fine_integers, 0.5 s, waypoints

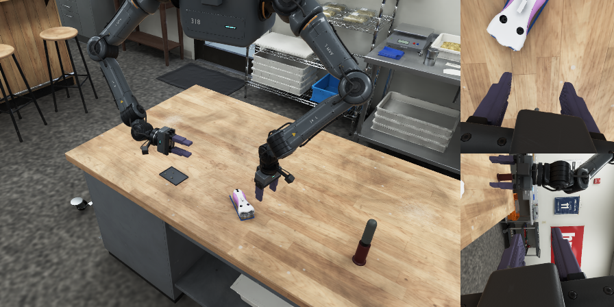R 269 -23 273, 3 100 -5, -13 6 99, 38. L 207 278 126, -10 -4 -99, -92 39 7, 66. Base. Camera 1221 581 1077, -73 -33 -59, -42 91 2
26852,-2347,27346,-1094,21991,20796,3778,20733,27831,12636,16781,-25312,-283,6552,0,0,0

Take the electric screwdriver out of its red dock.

26840,-2341,27342,-1095,21990,20799,3778,22942,44734,19153,22945,-19584,-856,6552,15,-3,-1
